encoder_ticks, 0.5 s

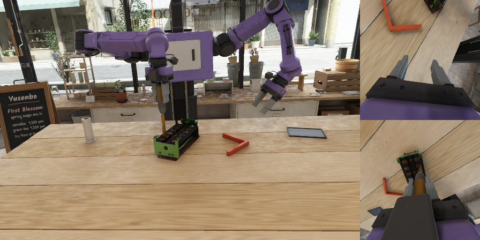R joints 108 40 79 102 -44 -106 130, 493 -138 224, 0 0 -100, -60 -80 0, 29. L joints 150 48 -6 111 5 -58 99, 407 299 120, -9 -58 -81, -97 -15 21, 60. Torso joints 717. Base. Camera 1412 -186 475, -93 12 -35, 14 99 -6
3274,2508,2942,3207,1550,840,3530,29,3758,2598,1979,3309,2102,1390,3178,60,717,0,0,2048

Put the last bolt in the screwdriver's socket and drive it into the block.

3267,2509,2940,3208,1541,847,3526,0,3756,2597,1981,3307,2103,1388,3180,60,717,0,0,2048
